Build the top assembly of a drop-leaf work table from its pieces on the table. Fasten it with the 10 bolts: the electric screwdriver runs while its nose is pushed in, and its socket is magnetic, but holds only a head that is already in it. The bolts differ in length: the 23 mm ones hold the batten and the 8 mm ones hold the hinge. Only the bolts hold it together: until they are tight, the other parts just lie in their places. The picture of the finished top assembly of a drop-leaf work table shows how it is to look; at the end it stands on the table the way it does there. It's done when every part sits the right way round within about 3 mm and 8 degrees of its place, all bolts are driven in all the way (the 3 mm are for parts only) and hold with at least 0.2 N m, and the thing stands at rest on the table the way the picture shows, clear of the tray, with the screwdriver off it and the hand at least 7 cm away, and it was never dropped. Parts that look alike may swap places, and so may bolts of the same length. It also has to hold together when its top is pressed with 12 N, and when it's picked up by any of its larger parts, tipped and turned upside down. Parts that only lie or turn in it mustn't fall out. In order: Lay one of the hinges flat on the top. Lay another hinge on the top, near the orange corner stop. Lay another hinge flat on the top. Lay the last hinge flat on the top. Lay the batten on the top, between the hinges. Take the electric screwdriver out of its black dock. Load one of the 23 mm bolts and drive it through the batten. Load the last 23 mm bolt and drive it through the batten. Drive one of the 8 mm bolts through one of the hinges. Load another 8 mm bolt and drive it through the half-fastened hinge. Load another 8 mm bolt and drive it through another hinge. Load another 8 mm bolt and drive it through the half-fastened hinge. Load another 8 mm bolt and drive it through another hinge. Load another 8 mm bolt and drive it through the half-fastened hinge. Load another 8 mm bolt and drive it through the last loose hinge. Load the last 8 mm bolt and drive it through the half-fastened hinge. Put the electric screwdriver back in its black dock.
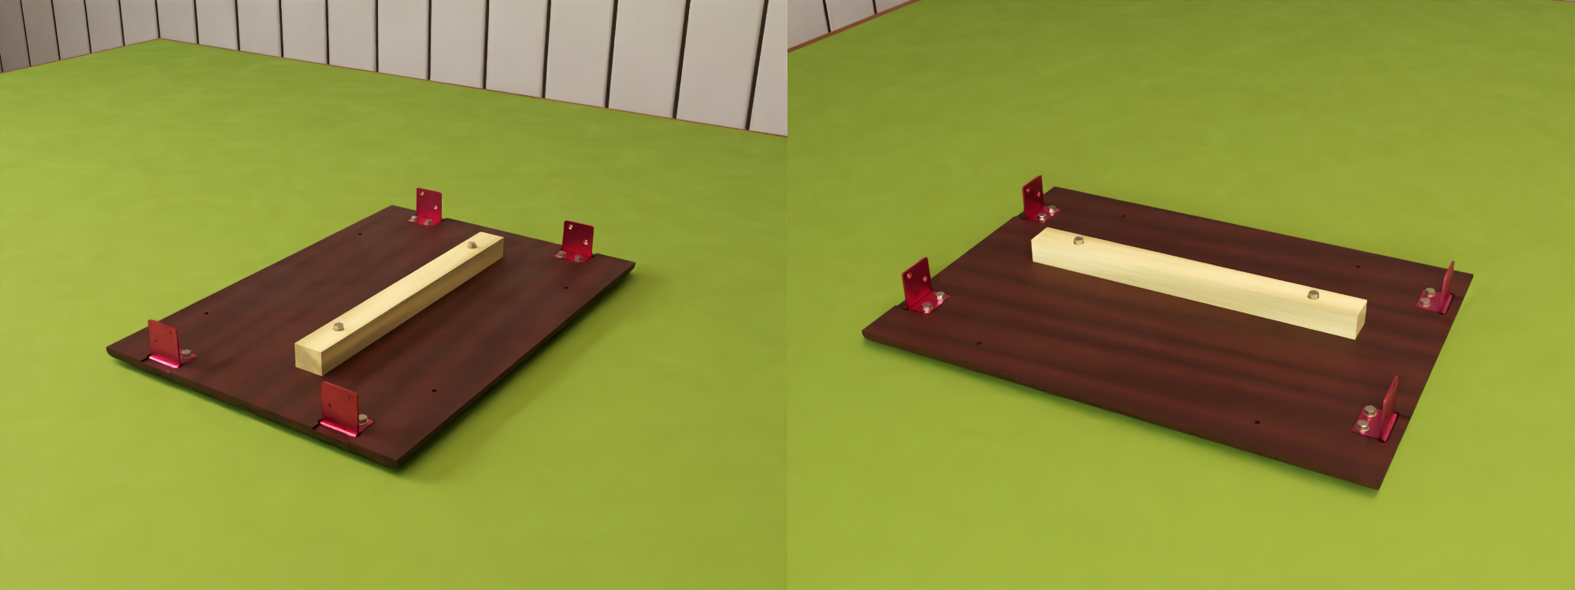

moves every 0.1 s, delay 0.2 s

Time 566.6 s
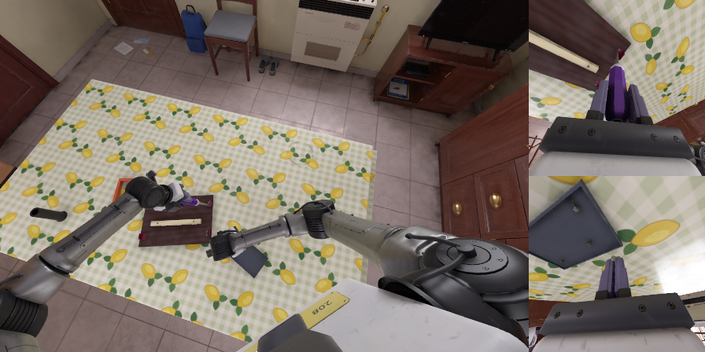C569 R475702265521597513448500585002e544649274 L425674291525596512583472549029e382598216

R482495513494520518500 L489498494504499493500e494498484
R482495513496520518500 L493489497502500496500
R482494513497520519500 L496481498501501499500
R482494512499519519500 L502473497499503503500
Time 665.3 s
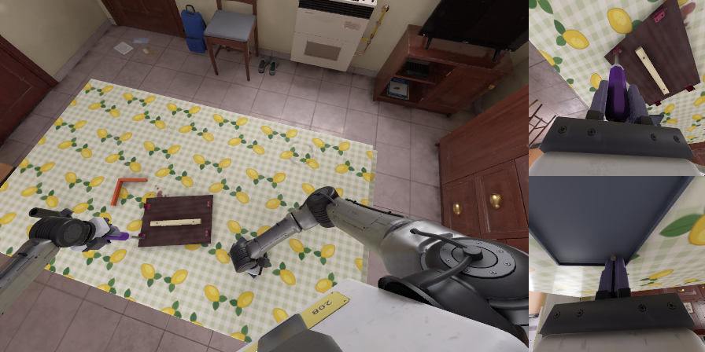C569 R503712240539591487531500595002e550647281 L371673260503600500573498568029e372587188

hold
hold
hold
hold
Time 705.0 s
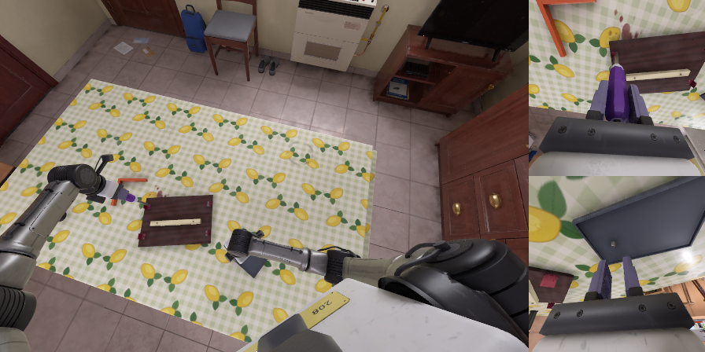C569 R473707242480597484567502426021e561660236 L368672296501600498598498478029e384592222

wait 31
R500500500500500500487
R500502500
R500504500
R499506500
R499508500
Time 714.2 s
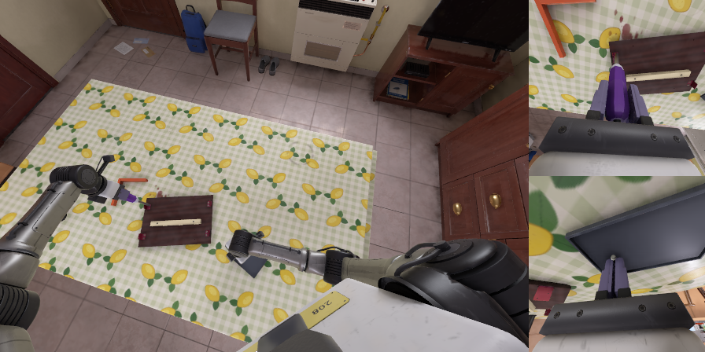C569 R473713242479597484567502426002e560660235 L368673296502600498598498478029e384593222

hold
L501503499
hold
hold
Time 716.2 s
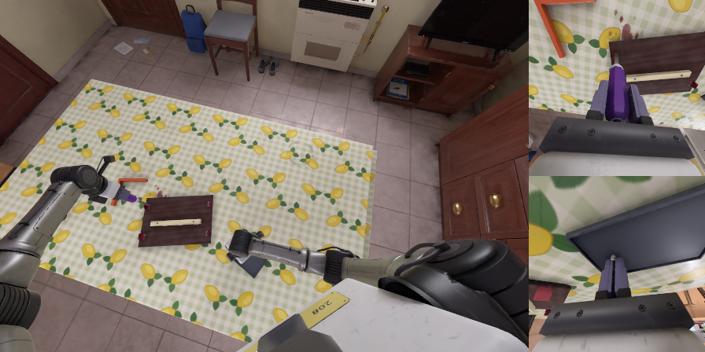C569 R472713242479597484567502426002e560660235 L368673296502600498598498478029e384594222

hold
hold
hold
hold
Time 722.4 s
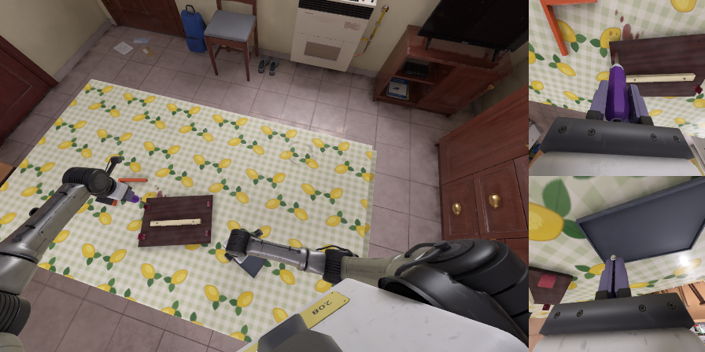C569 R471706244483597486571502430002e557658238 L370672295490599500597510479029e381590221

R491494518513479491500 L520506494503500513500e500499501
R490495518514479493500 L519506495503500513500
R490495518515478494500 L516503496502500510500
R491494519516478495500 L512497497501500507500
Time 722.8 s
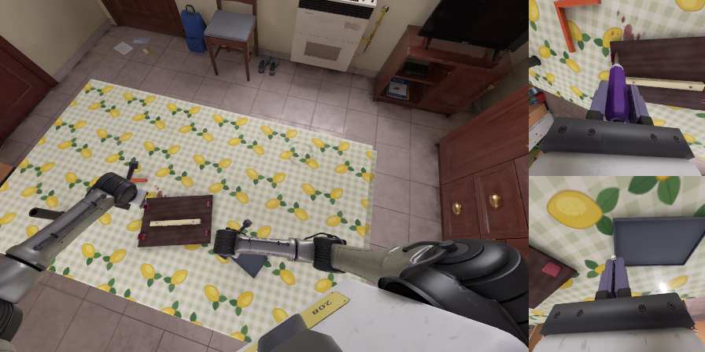C569 R470703250497600500588503453002e551658246 L381675293469595506593532480029e381590219

R490494519516479496500 L509488497501500504500
R490495519516478497500 L508480498500499501500
R489495519516478499500e493492524 L514474498499496497500
R489494520516478501500 L524470497499493493500
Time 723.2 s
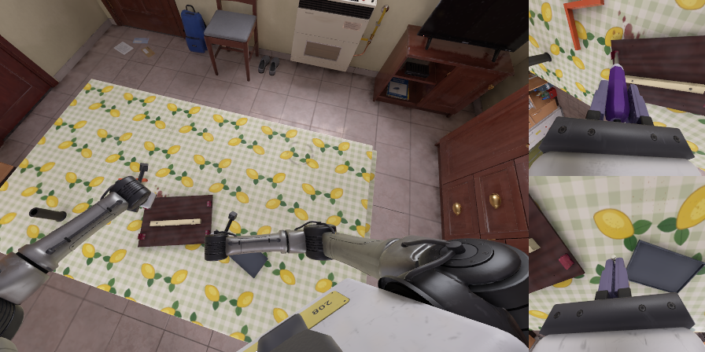C569 R466701258500597525599503485002e545655256 L386672291460591507589541481029e382590220

R489494520516478502500 L535468495499489490500
R489494518516479503500 L543466493499487487500e498488502
R488494518516479505500 L547467492499486486500
R487493518516478506500 L548468491500485485500
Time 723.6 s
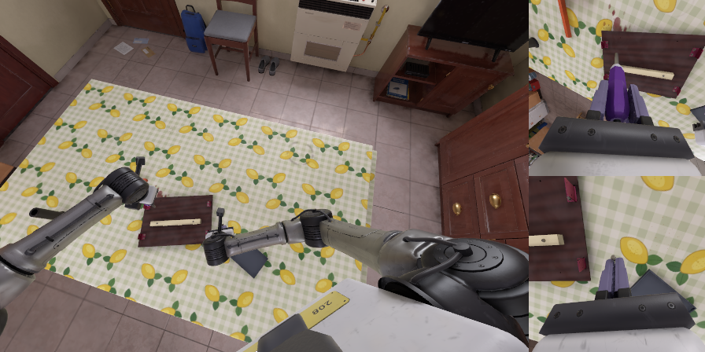C569 R462700267487588546598504520002e543652266 L399659289471596501595529492029e380586219

R487493517515478507500 L549470491501485485500
R487493516514478508500e509490525 L548471491501487487500
R487492516513478510500 L545478493501490489500
R487492516512479511500 L541486495501492492500e505500510
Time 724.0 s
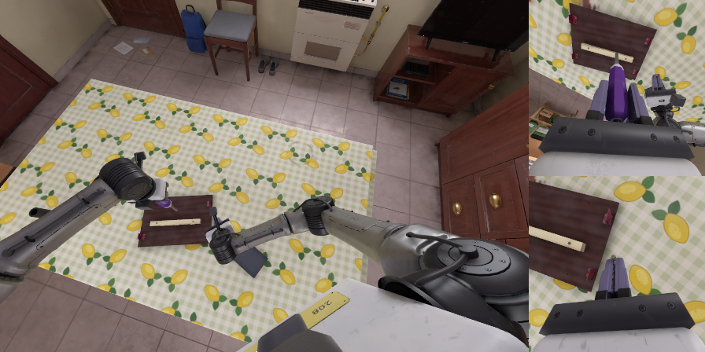C569 R457697276462573557585504552002e545649275 L420646285492600498599508514029e380582219

R488493515510481510500 L531495496501495495500
R488493515508485508500 L520500498
R489494515505490505500 L509501500
R491496512502495503500e498493511
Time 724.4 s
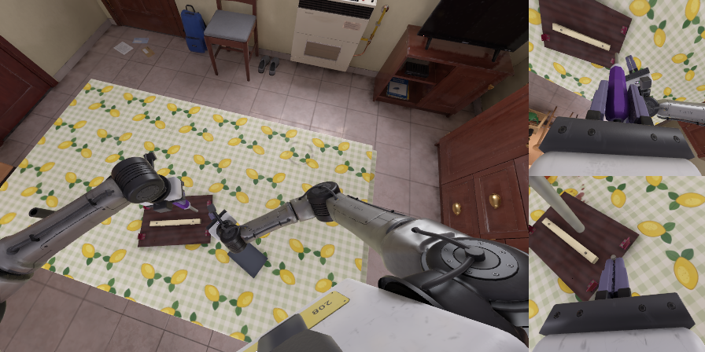C569 R452694284436555553565504576002e550645285 L436641283502600499597498523029e381582223

R495498507501498502500 L500499500
R498500503
hold
hold
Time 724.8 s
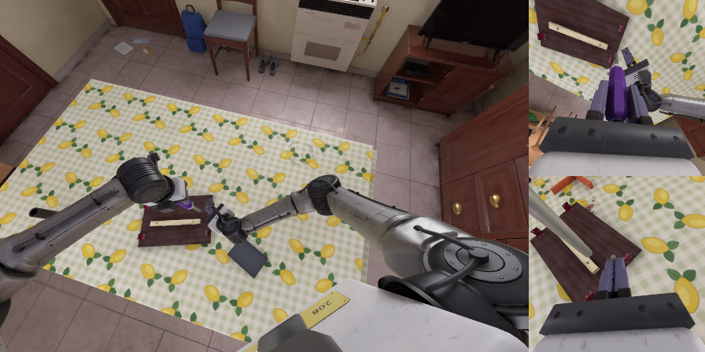C569 R449693288429551550559504580002e550642289 L438641283502600499597498523029e382583224

hold
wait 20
L500499501500501500500
L501500503500504500500
R499499499 L502500506500508500500
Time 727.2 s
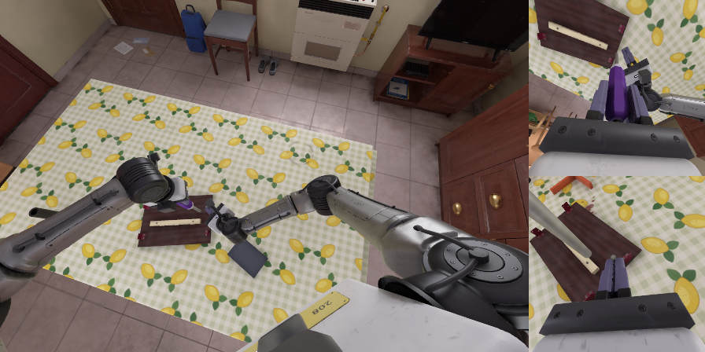C569 R449693288430551550559504580002e549642289 L438641283502600499597498523029e382583224

L503501509500513500500
R500500500 L503501511500516500500
L502501510500514500500
L502500507500510500500
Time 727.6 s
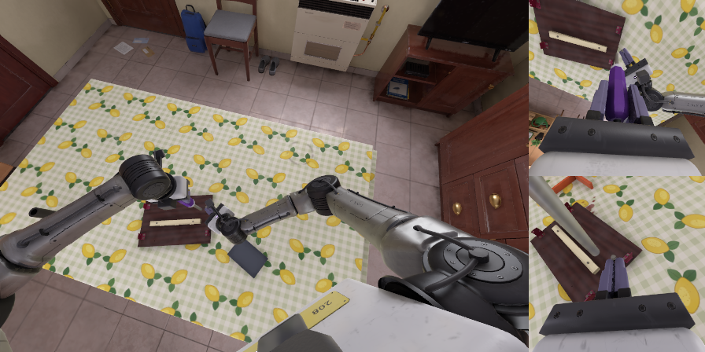C569 R448693288430551550559504580002e549642289 L439642285502600499599498511029e383583226

hold
L500499501
hold
hold
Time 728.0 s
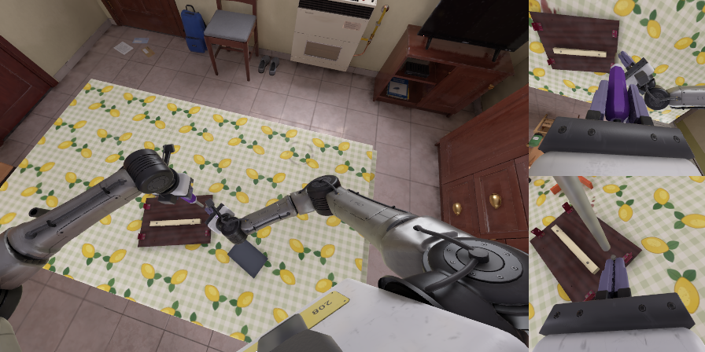C569 R449693288430551550559504580002e549642289 L439642288502600498600498496029e385583229

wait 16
L501499500
L503499500
L505500499
L506500499
L505501499
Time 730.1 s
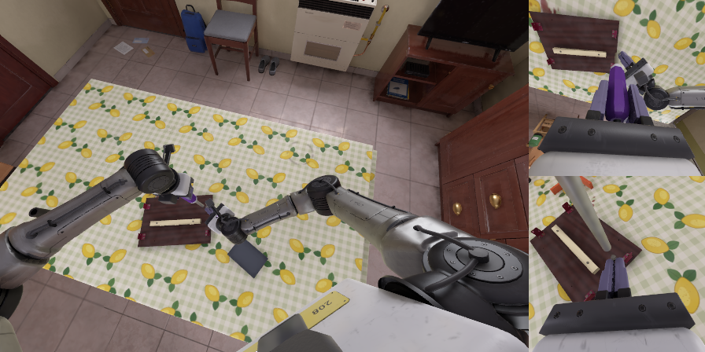C569 R448693288430551550559504580002e549642289 L440642288502600498600498496029e385583229

R500499500 L503501500
L502501500
L500501500
L500501500
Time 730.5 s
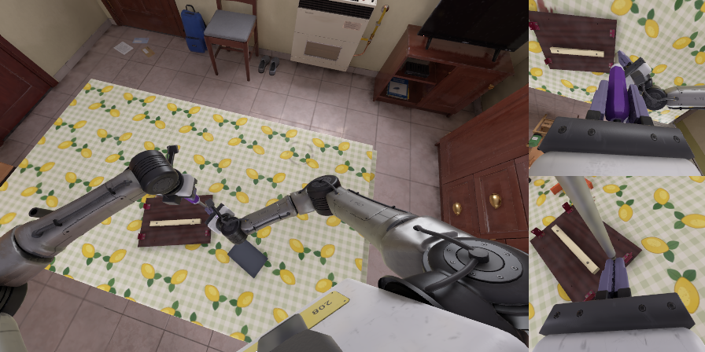C569 R449693288430551550559504580002e549642289 L442643288502600498600498496029e386584230

L499501500
L500501500e500497501
L500501500
L500501500
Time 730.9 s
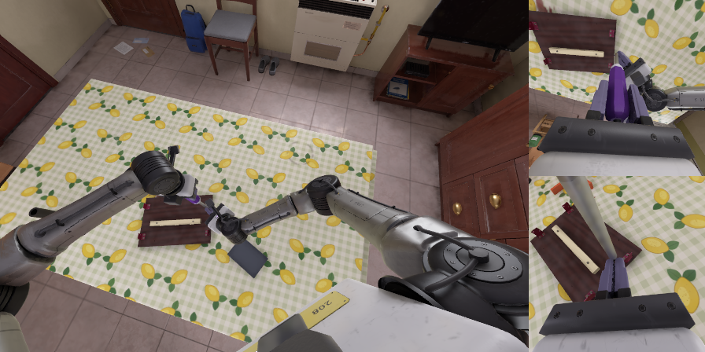C569 R449693288430551550559504580002e549642289 L442644288502600498600498496029e386584230

L500501500
L500501500
hold
hold
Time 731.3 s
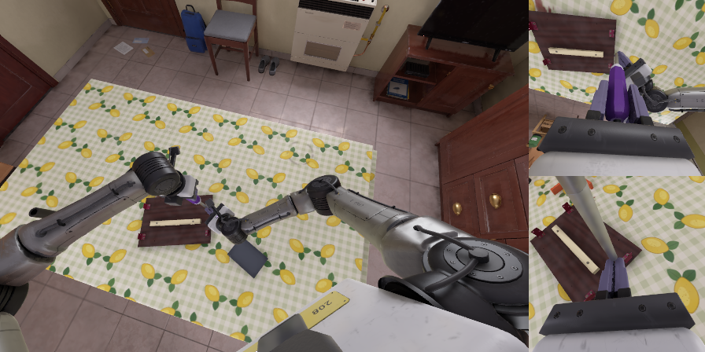C569 R449693288430551550559504580002e549642289 L442645288502600498600498496029e386584230

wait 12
R499500500500500500514
R499500500500500500512
hold
hold
hold
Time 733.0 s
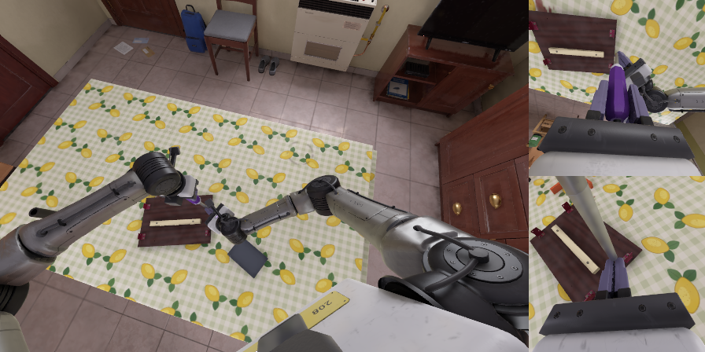C569 R448693288430551550559504580002e549642289 L442645288502600498600498496029e386584230

hold
R501500500
R503501499 L499498501
R506502496 L496497501
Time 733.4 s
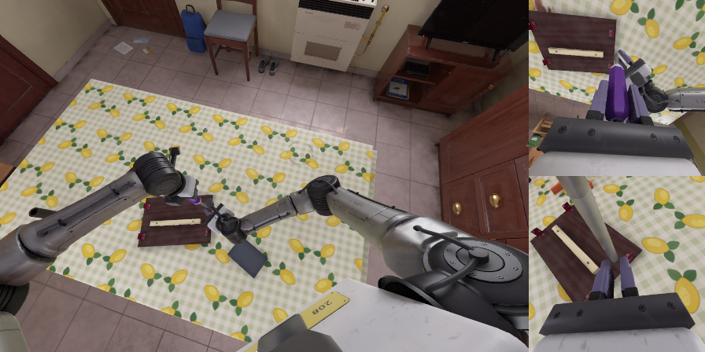C569 R448693288430551550559504580014e549642289 L442645288502600498600498496029e386584230

R512502491 L490497501
R519502487 L481499501
R526503484e521504498 L470502502
R531502484499500499500 L460504503
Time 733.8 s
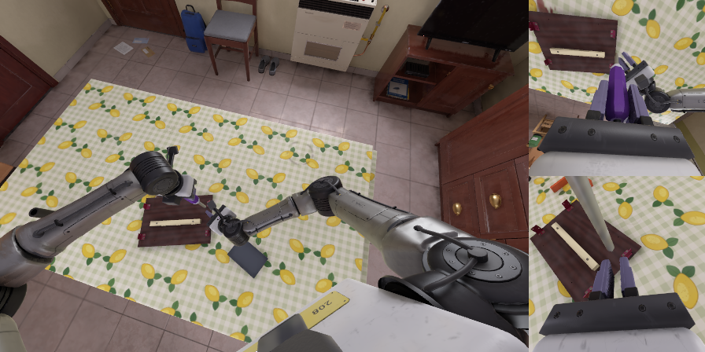C569 R451693286430551550559504580014e552643288 L440644288502600498600498496029e385584229

R536500492497500496500 L454505503
R540498503495500493500e532491514 L453506503
R541495517493500490500 L453507503
R539493526491500487507 L453508503
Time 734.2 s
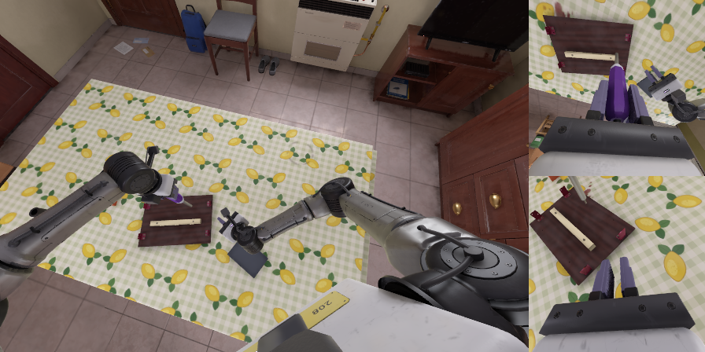C569 R465694280431554548559504580014e563644289 L424646289502600498600497496029e381583221

R537493529490500486500e526473531 L452508502
R537493529489500486515 L451508502
R538494529489500486500 L451507504e497498494
R539494529490500486522e522466525 L452507504
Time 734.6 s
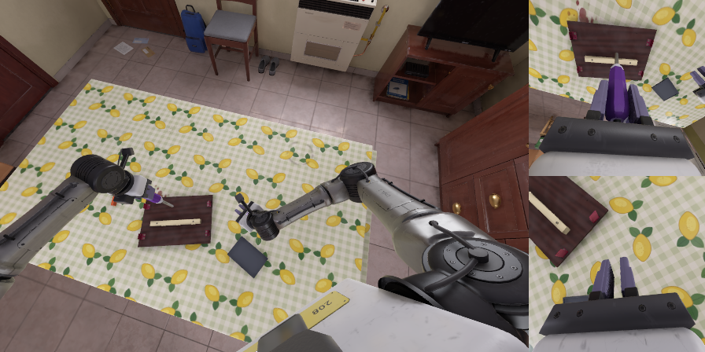C569 R482691289442571540560503580014e576635300 L403651290503600498600497496029e378584215

R539493529490500486500 L453508504
R539491528490500486512 L455509503
R539492528489500486500 L463513502
R539492529489500486508 L473516502
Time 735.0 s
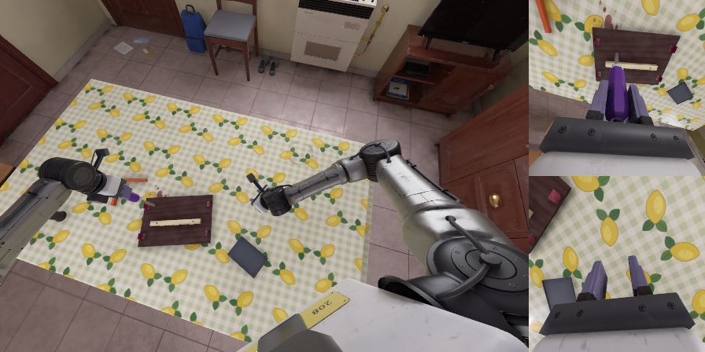C569 R499687301459587528561503579036e587621310 L381654292503600499600497496029e377584213

R539491530490500486500e516468513 L484514502
R538491530490500486506 L493510501
R533491526491500487500
R527493522492500489500 L499500500
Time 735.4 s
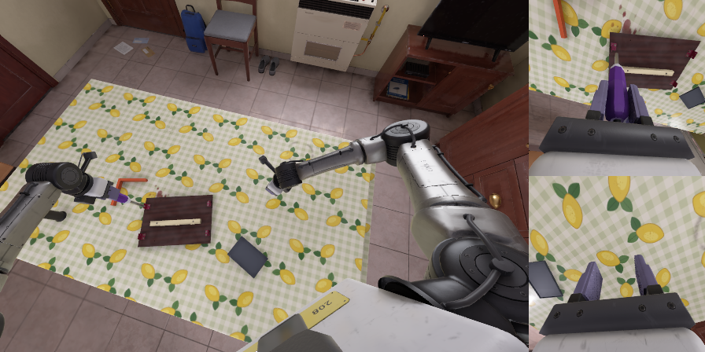C569 R516683314478597514561503579052e596608316 L369661292502600499600498496029e379587215

R519495516494500492500
R512496511497500495500
R506498505
R502499501499500499505
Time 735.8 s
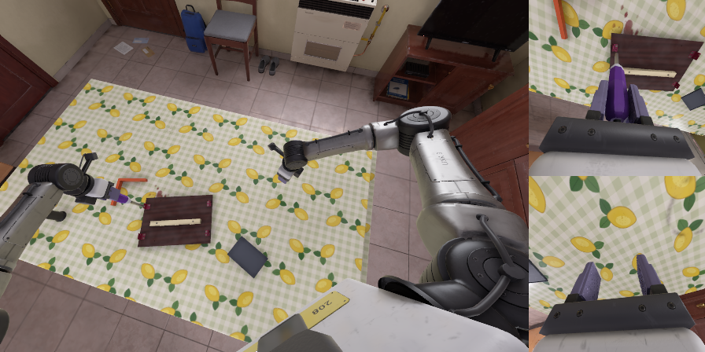C569 R528680324494600502561502579058e600600318 L368662292502600499600498496029e379588216

R500500500
hold
hold
R499500500500500500497
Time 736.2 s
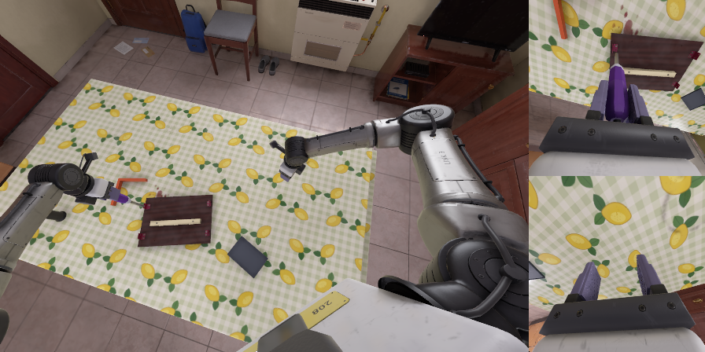C569 R530679325496600500561502579059e600599318 L368662292502600499600498496029e379588216

hold
hold
R500500500
hold
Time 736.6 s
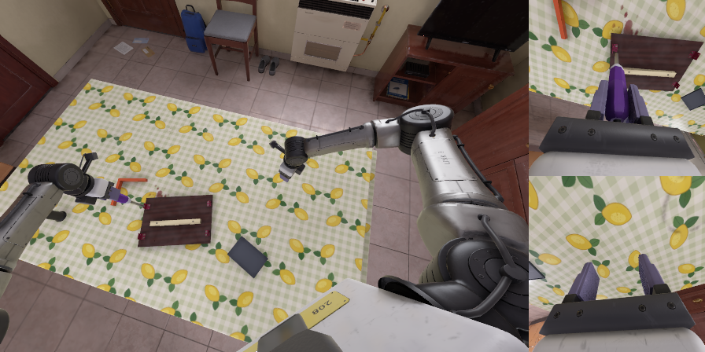C569 R530679325496600500561502579062e600599318 L368662292502600499600498496029e379588216

hold
hold
hold
hold
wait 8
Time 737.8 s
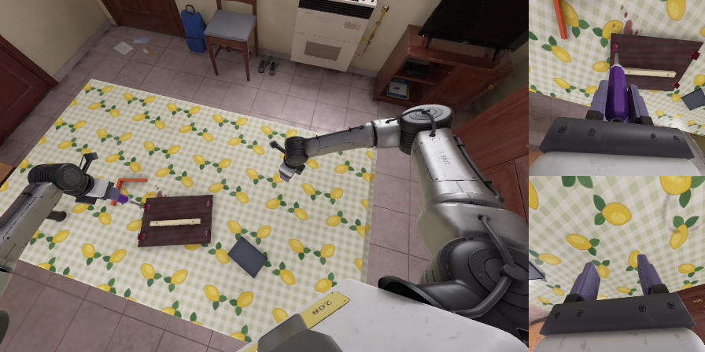C569 R530679325496600500561502579060e600599318 L368662292502600499600498496029e379588216

L500501500
L499504501
L499508501
L499512501
L498514500
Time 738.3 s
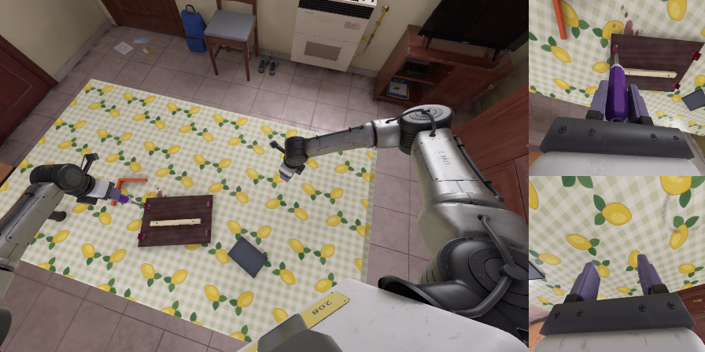C569 R530679325496600500561502579060e600599318 L368663293502600499600498496029e380588216

L499511500
L500507500
L500504500
hold
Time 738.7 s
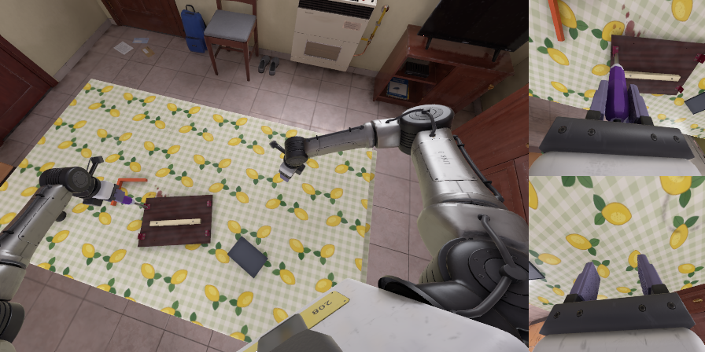C569 R530679325496600500561502579060e600599318 L368669293502600499600498496029e381591218

L499500500
L499500500
L500501500
hold
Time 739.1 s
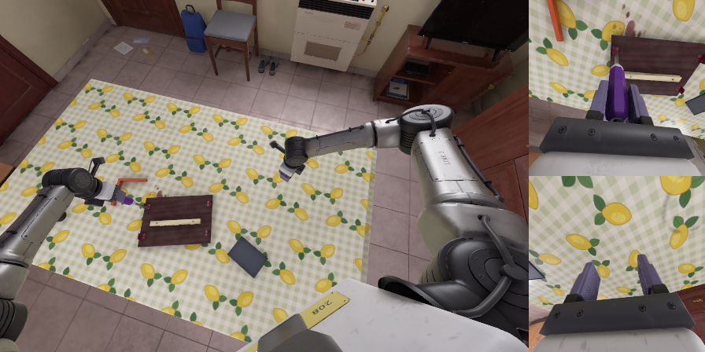C569 R530679325496600500561502579060e600599318 L367670293502600499600498496029e381592218

L500500500
L500501500
hold
L500501500
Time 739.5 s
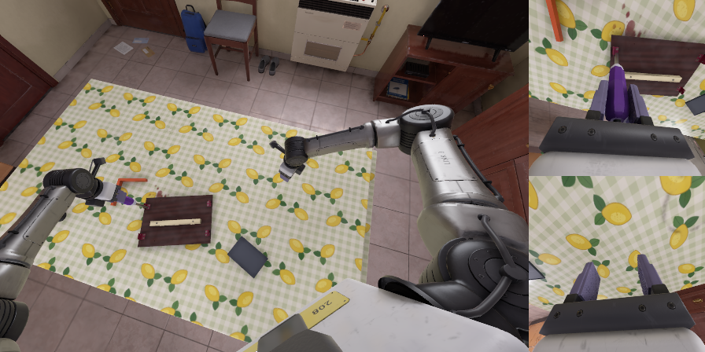C569 R530679325496600500561502579060e600599318 L368671292502600499600498496029e382593218

hold
L499500500
hold
hold
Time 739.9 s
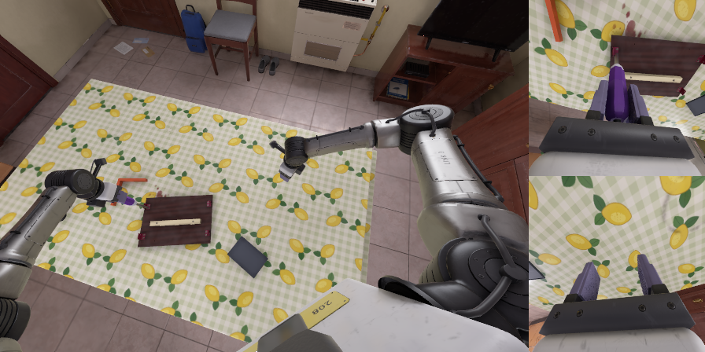C569 R530679325496600500561502579060e600599318 L368672292502600499600498496029e382593218

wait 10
L500500500
L500501500
L500502500
L500502500
L501504500
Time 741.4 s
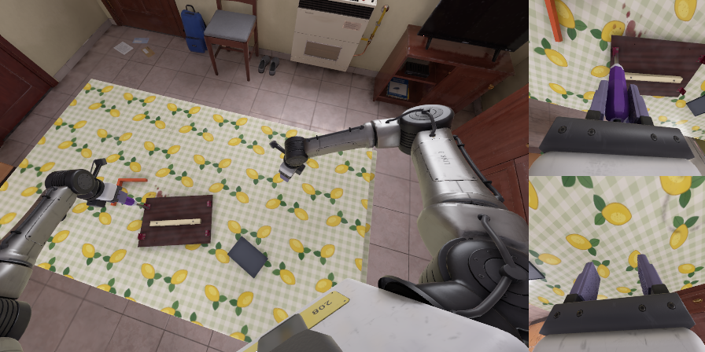C569 R530679325496600500561502579060e600599318 L368672292502600499600498496029e382593218

hold
hold
hold
L500503500
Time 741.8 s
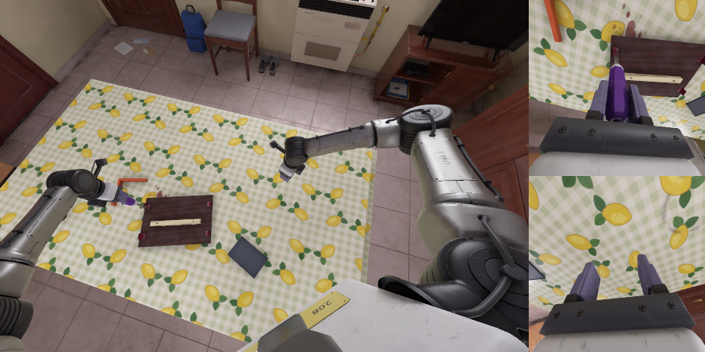C569 R530679325496600500561502579060e600599318 L368672293502600498600498496029e382594218

hold
hold
L501503499
hold
hold
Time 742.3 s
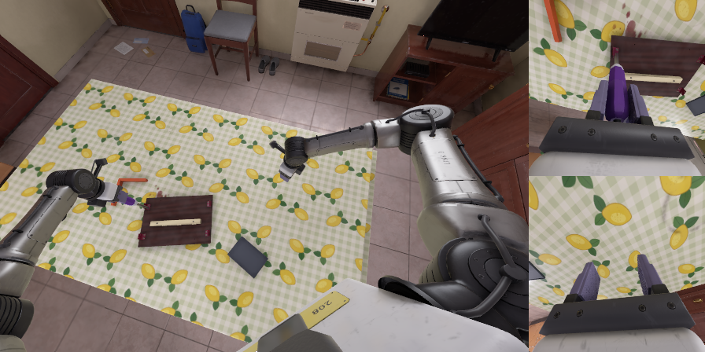C569 R530679325496600500561502579060e600599318 L368672293503600498600497496029e382594219

L500504499
hold
hold
hold
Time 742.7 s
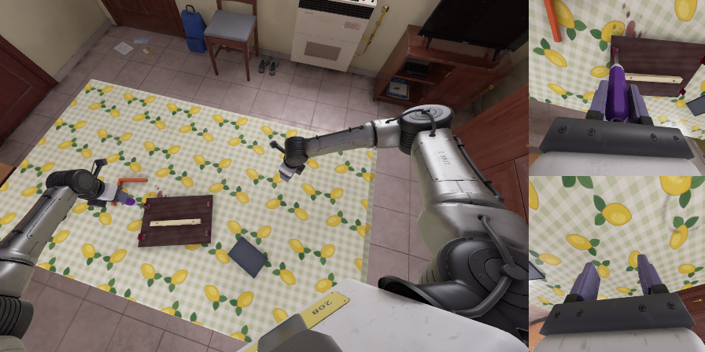C569 R530679325496600500561502579060e600599318 L367673293503600498600497496029e382594218

hold
hold
hold
hold
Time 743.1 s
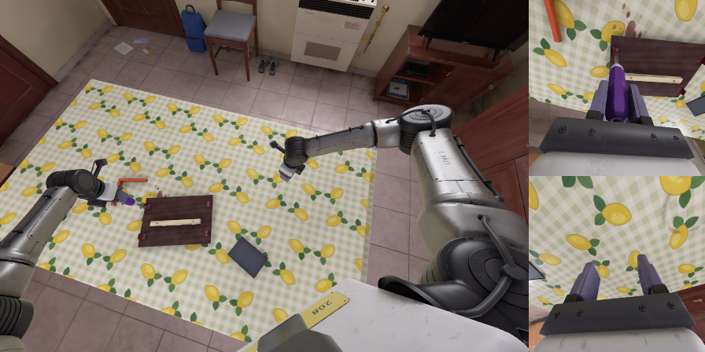C569 R530679325496600500561502579060e600599318 L367673293503600498600497496029e382594218

hold
L501504499
hold
hold
